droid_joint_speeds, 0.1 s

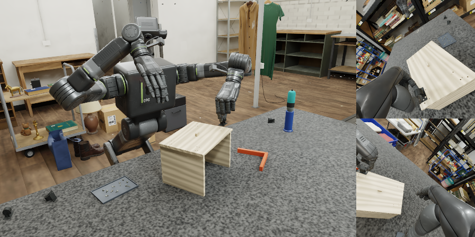R joints 112 45 -57 110 -101 109 -122, 473 -195 339, 0 0 -100, 100 0 0, 96, tips 15 -12 123, 21 106 124, 4 106 125, -13 107 122, -28 104 102. L joints 108 30 -82 83 105 -67 -15, 563 42 221, 0 0 -100, -38 93 0, 3, tips 15 -34 123, 16 -60 124, 7 -45 63, -10 -43 56, -22 -42 51. Torso joints 183. Base. Camera 1287 -656 600, -77 52 -35, 57 82 -4

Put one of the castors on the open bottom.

[0.00, 0.00, 0.00, 0.00, 0.00, 0.00, 0.00, 0.00, 0.000, 0.000, 0.000, 0.000, 0.000, 0.000, 0.000, 0.000, 0.000, 0.000, 0.000, 0.000, 0.000, 0.000, 0.000, -0.02, 0.03, -0.01, 0.07, -0.02, 0.03, 0.03, 1.00, 0.000, 0.000, 0.000, 0.000, 0.000, 0.000, 0.000, 0.000, 0.000, 0.000, 0.000, 0.000, 0.000, 0.000, 0.000, 0.000, 0.000, 0.000, 0.00]
